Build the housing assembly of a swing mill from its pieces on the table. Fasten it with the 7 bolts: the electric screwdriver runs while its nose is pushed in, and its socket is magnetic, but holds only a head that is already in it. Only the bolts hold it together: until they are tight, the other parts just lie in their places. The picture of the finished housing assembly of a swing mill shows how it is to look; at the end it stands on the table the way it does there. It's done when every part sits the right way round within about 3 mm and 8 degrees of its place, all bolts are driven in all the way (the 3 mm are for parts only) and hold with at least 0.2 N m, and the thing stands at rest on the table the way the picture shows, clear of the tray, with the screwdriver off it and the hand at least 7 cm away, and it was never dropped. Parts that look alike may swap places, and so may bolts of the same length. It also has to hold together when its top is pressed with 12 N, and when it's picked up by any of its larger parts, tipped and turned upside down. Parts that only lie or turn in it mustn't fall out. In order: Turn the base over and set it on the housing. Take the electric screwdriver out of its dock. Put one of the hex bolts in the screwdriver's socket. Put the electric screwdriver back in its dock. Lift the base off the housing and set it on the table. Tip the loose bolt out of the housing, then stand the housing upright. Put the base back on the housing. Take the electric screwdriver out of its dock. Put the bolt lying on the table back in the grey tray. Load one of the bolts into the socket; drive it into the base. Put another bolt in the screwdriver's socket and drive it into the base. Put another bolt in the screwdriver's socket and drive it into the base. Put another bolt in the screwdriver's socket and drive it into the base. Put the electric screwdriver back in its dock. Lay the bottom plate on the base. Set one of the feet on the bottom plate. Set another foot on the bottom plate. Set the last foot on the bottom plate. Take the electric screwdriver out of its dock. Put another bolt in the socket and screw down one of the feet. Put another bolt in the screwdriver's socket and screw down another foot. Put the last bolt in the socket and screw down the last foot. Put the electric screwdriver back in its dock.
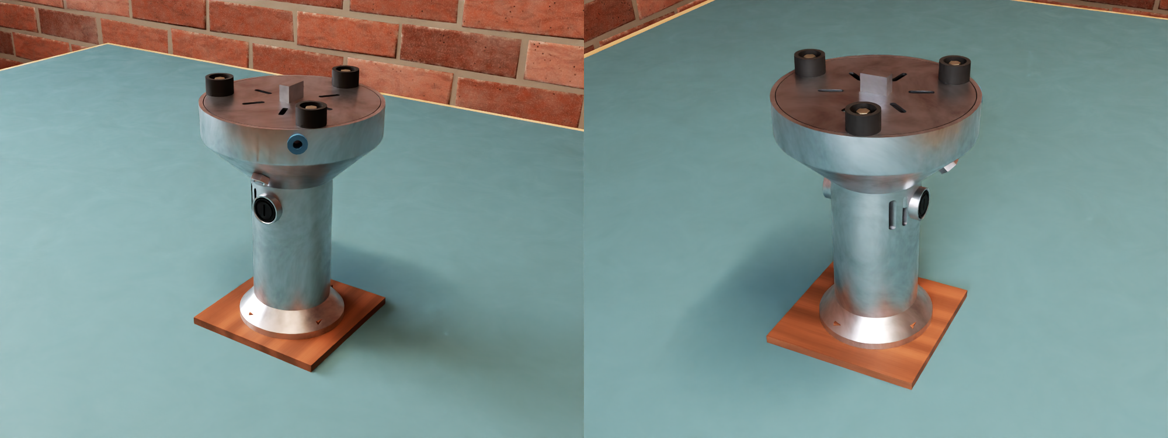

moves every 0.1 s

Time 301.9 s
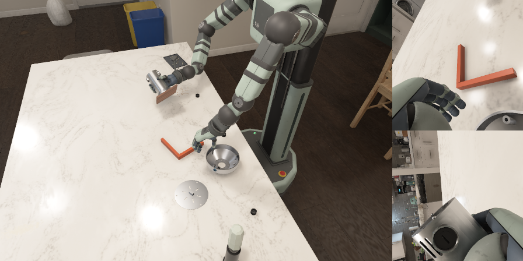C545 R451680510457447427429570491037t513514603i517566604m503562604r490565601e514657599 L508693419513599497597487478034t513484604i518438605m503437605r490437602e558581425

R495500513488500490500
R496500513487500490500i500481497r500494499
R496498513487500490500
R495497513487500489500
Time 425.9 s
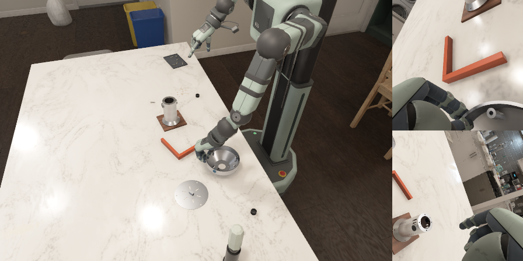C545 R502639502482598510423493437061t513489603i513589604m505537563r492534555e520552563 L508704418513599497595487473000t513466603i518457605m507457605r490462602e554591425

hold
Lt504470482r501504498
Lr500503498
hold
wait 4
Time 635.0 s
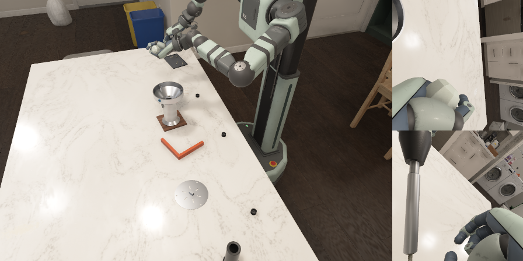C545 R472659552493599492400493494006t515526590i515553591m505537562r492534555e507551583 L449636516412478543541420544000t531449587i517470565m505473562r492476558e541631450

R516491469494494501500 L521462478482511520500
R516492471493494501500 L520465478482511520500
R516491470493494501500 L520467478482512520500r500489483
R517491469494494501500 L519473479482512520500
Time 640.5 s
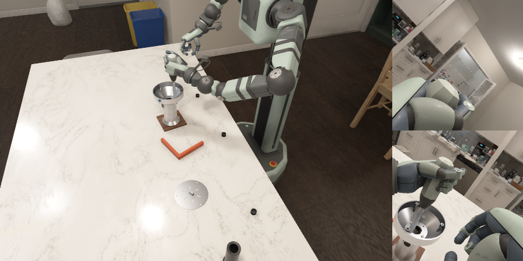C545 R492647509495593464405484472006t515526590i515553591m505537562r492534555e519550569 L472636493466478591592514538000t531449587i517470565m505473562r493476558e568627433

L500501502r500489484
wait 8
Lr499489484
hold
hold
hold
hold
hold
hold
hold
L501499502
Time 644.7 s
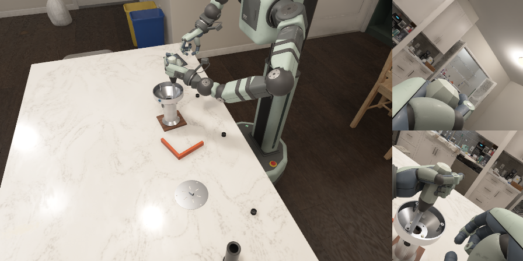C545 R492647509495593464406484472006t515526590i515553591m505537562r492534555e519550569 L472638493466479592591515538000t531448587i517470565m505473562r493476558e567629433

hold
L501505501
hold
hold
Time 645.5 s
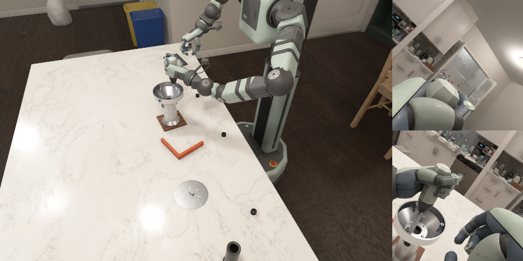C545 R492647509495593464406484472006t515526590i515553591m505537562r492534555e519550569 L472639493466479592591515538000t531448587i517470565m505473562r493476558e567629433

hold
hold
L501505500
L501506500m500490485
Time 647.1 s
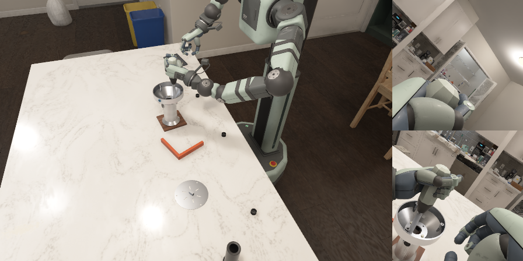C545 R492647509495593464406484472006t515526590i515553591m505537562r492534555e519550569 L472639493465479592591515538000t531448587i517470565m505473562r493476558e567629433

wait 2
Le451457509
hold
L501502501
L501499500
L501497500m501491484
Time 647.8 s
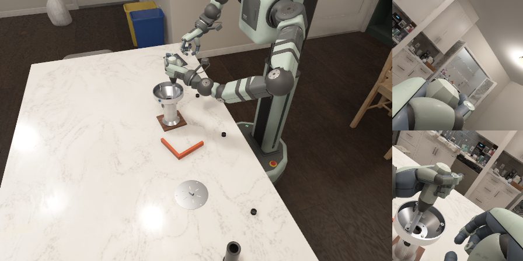C545 R492647509495593464405484472006t515526590i515553591m505537562r492534555e519550569 L472638493466479592591515538000t531449588i517470565m505473562r493476558e567629433

L502495501
L502493501
L502490502
L502492503
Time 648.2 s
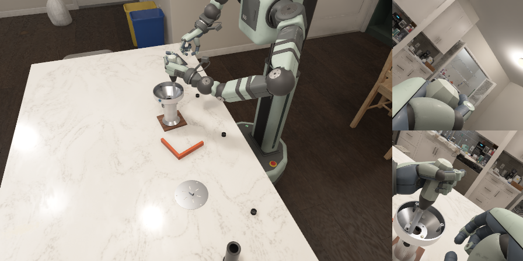C545 R492647509495593464405484472006t515526590i515553591m505537562r492534555e519550569 L472636493466478591592514538000t531449588i517470565m505473562r493476558e568628433

hold
hold
hold
hold
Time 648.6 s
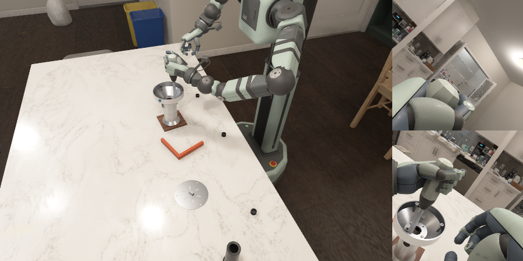C545 R492647509495593464405484472006t515526590i515553591m505537562r492534555e519550569 L472636493466478591592514538000t531449588i517470565m505473562r493476558e568627433

hold
hold
hold
Lm500491484
hold
hold
Lr499490483
hold
hold
hold
hold
hold
hold
hold
hold
hold
hold
hold
hold
Lr500489483
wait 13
Lt498489493
hold
hold
hold
hold
hold
Lr499489483
hold
hold
hold
hold
hold
hold
hold
hold
hold
hold
hold
hold
Lt497489494
hold
R501500503499499500500 L501497501
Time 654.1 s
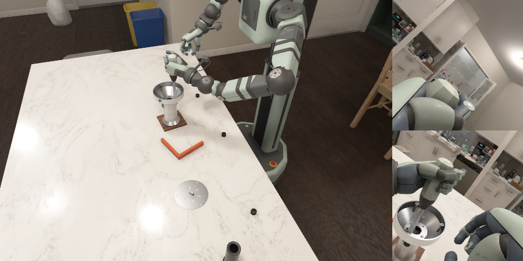C545 R492647509495593464406484471006t515526590i515553591m505537562r492534555e519550569 L472636493466478591592514538000t531449588i517470565m505473562r493476558e568627433

R500503508500496501500 L500489502
R498508515501491502500t500501500i500499500 L500479502
R496512523501485502500t500502499i500498499 L501469502
R494515530502481503500t501505498i501495498m500500498r500500498 L500464504500500499500
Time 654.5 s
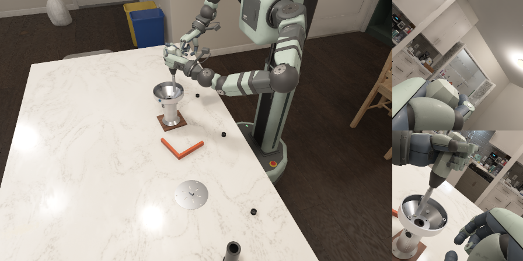C545 R491652516498594465413482455004t515527590i515552591m505537562r492534555e511551576 L472626493466478591592514538000t531449588i517470565m505473562r493476558e569623431

R493517533502480504500t501509496i502492496m500500497e461518553 L495470510505498495500
R494517533502481504500t501509496i502492496r500500498e469520553 L490480517511495491500
R494516533502480504500t499497502i499503502m500500502r500500502e474522553 L488487520514494489500m501491484
R494517534502478505500e479525552 L487495522516494487500
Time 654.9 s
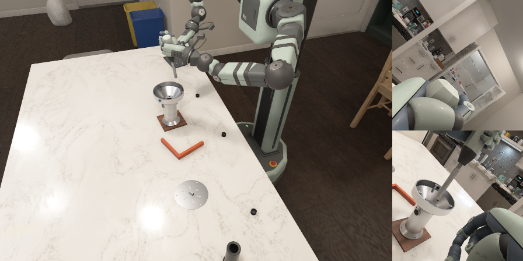C545 R487660531503595469431479431000t515532588i516547589m505536560r492534554e496559599 L467618499456468584589494545000t531449588i517470565m505473562r493476558e566621432

R493518536502476505500 L486503525518493485500t497489493
R491519538502475505500 L483510526519492484500
R491519540502473506500 L481513526520492484500e469520522
R493520541502473506500 L481518526521492483500t498489493
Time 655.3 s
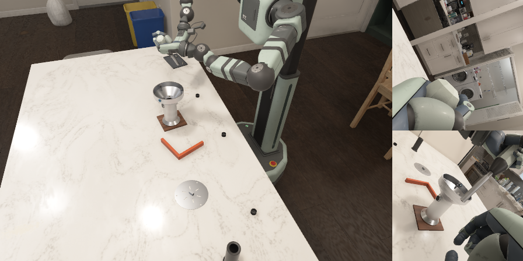C545 R484667546506596473460477411004t514528590i515551591m505537562r492534556e492571622 L459622508440458568580463547000t531448587i517470565m505473561r493476558e553628439

R494520539502473506500 L482521526521491483500
R493521539503473506500 L483526525521491483500
R491523540503473505500 L483532525521492483500
R490523539503474505500 L483536526520492483500
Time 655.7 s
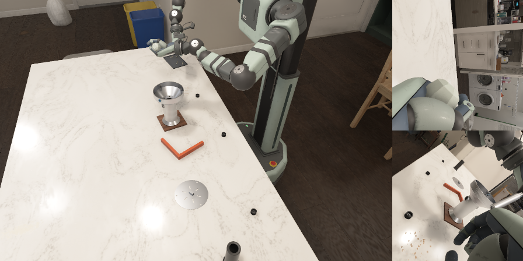C545 R480677564508597478500478402004t514528590i515551591m505537562r492534556e492577628 L450634519422457545561430538000t531448587i517470565m505473561r493476558e541637452

R491524539503474505500 L484538527520492483500e486527539
R493523539503474505500 L485538525519493484500
R494522541503474506500 L486539523519493485500
R494522541503474506500 L487540520518493486500
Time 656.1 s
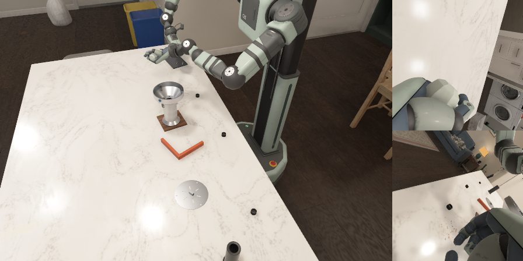C545 R475689585506599486545485412004t514528590i515551591m505537562r492534556e488583625 L440654531408468521536408516000t531448587i517470565m505473561r493476558e536648469

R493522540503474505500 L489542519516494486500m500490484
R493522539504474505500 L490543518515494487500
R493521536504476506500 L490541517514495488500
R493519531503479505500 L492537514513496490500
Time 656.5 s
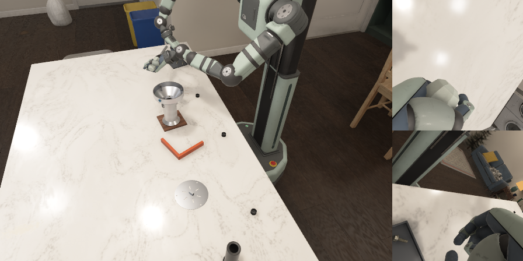C545 R471699602502600492576493435004t514528590i515551591m505537562r492534556e484592620 L434674538402482507518402497000t531448587i517470565m505473561r493476558e536656485

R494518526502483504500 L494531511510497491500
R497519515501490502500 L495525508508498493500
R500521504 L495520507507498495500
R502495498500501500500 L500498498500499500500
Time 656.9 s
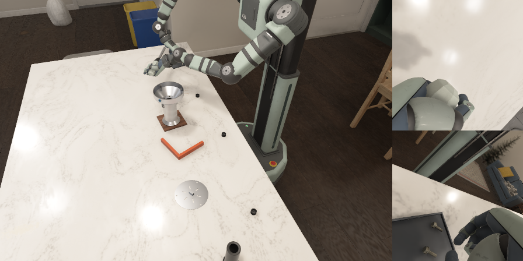C545 R469707608501600493584495446004t514528590i515551591m505537562r492534556e482602618 L433681540401487504512401491000t531448587i517470565m505473561r493476558e537658491

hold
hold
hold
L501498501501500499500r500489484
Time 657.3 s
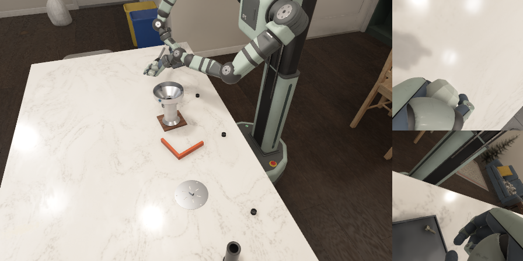C545 R469704607501600493583495445004t514528590i515551591m505537562r492534556e482598618 L433681540401487503513401491000t531448587i517470565m505473561r493476558e536658492

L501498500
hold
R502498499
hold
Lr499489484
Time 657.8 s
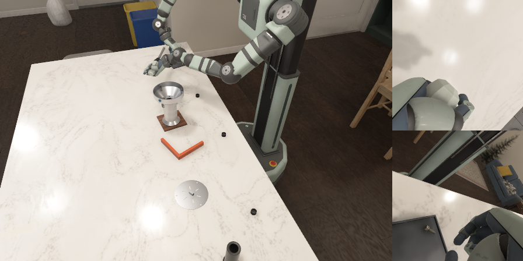C545 R469704607501600493583495444004t514528590i515551591m505537562r492534556e482598618 L433681540401487503513401490000t531448587i517470565m505473561r493476558e536658492

hold
hold
hold
Lt497489494
hold
hold
Lt497489493
hold
hold
hold
hold
hold
hold
hold
hold
hold
hold
Lm500490485
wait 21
Lt498489493
hold
hold
hold
hold
hold
hold
hold
hold
hold
hold
hold
hold
hold
Lt497489494
hold
hold
hold
hold
hold
hold
hold
hold
hold
Lt497488492
hold
hold
hold
hold
hold
Lt497489493
hold
hold
hold
hold
hold
hold
hold
hold
hold
hold
Lr499489485
hold
hold
hold
hold
hold
hold
hold
hold
Lr499489484
hold
hold
hold
Lm501490485
hold
hold
hold
hold
hold
Lm500490485
hold
hold
hold
hold
Lt498489494
hold
hold
hold
Lr500489484
hold
hold
hold
hold
Lt497488492
hold
Lr499490483
hold
hold
hold
Lm500490485
hold
hold
hold
hold
hold
hold
hold
hold
hold
hold
Lt497489493
hold
hold
hold
R504498500500496501500 L501500500501500499500
R508497500500491501500 L501502502502500498500r500489484
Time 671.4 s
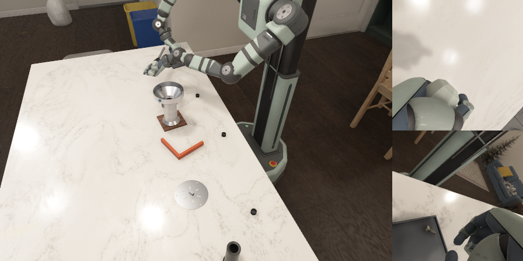C545 R469704607501600493583495445004t514528590i515551591m505537562r492534556e482598617 L433681540401487503512401490000t531448587i517470565m505473561r493476558e536658492

R512496499500485500500 L500504503503500497500
R516496498500479500500 L500506502504499497500
R518497498501478501500 L500507502504499498500
R518499497501478501500 L501507502503499498500
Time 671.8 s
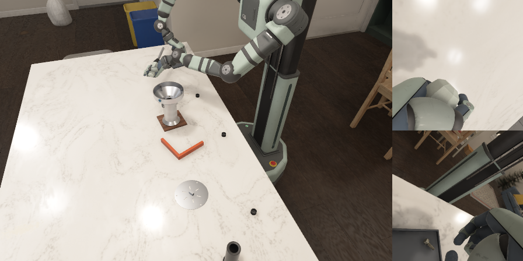C545 R475703607502600494595496468004t514528590i515551591m505537562r492534556e481595605 L432684541401490502509401486000t531448587i517470565m505473561r493476558e536658495

R513507498500485500500 L501505502503499497500
R506516499500493500500 L501504501
R502517500 L500503501502500498500
R501514499 L500502501
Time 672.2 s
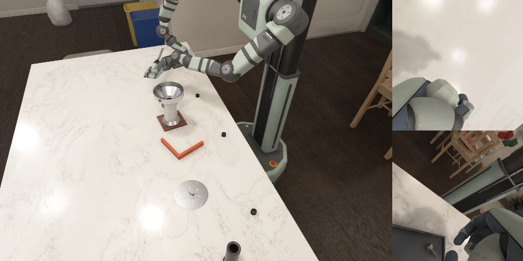C545 R479707606503600494599496487004t514528590i515551591m505537562r492534556e480600598 L432687542400493501507402483000t531448587i517470565m505473561r493476558e536658497

R502507499 L501500500
L502499499501500499500
R502499499
R501499499
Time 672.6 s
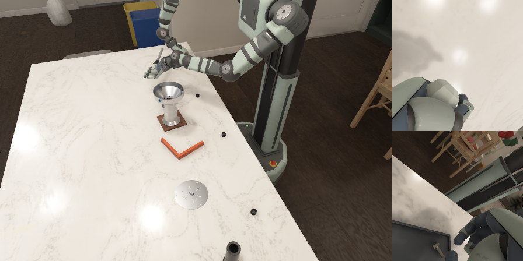C545 R479710606503600494599496486004t514528590i515551591m505537562r492534556e480602598 L431688542400494500506402482000t531448587i517470565m505473561r493476558e536658497

L501498500
hold
Lr499489484
hold
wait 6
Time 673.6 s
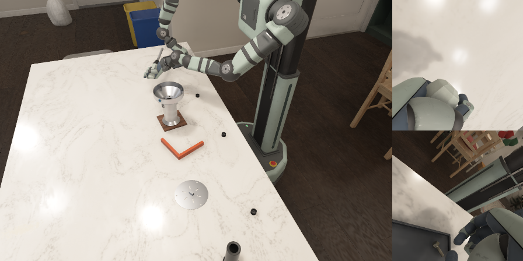C545 R479710606503600494599497486004t514528590i515551591m505537562r492534556e480602598 L431688542400494500506402482000t531448587i517470565m505473561r493476558e536658497

R501502501500501500500 Lt498489494
R501506502500502500500
R502508501
R502509501500501500500
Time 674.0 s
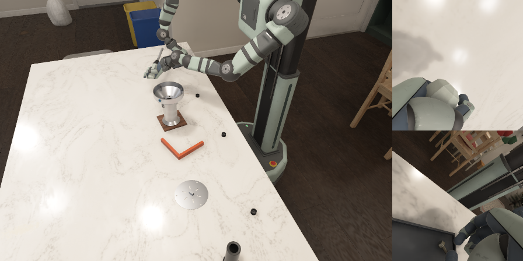C545 R479713607503600494599496485004t514528590i515551591m505537562r492534556e480605600 L431688542400494500506402482000t531448588i517470565m505473561r493476558e536658497

R501507500
R501506499
R501503499
hold
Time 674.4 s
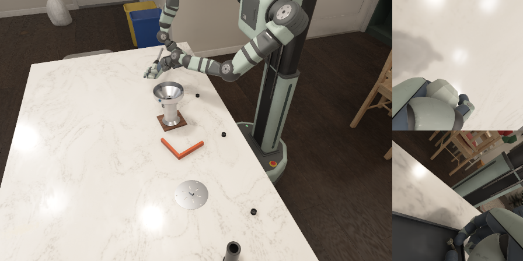C545 R478716607503600494599496484004t514528590i515551591m505537562r492534556e480607601 L431688542400494500506402482000t531448588i517470565m505473561r493476558e536658497

Lt497488492
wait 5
R502500499i500501501
hold
hold
Ri500500501
Rt500501500i500499500
Rt501504499i501497499m500500499r500500499
Rt501507497i501494497m500500497r500500497
R501500500
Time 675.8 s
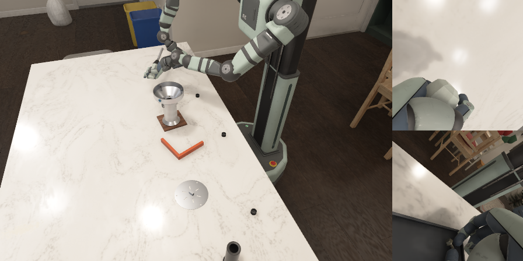C545 R479716607503600494599496484000t515531589i516548591m505537561r492534555e480608601 L431688542400494500506402482000t531448587i517470565m505473561r493476558e536658497

Rt499498501i499502501m500500499r500499500
Rt499497502m500500502r500500502 Lt497489493
Rt499496502
Ri499503502
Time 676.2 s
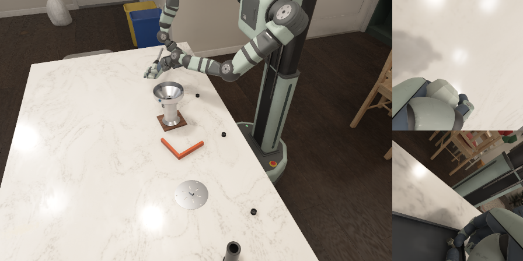C545 R478716607503600494599496484000t514531590i515548591m505536561r492534555e480608601 L431688542400494500506402482000t531448587i517470565m505473561r493476558e536658497

Rm500500501
Rt500499501
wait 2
Rt500497501i499504501
hold
Ri499504501
Rt501497500
hold
Rt501499501
